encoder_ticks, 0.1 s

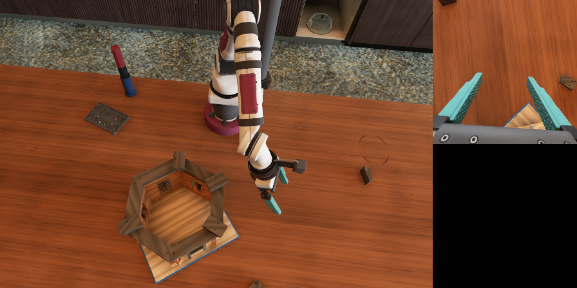R joints -13 22 108 18 54 78, 375 182 179, 5 41 -91, 98 -20 -4, 80. Camera 707 46 936, -53 -6 -85, -12 99 0
1903,2296,3280,2255,2661,2940,80

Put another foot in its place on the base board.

1849,2307,3336,2384,2603,2862,80
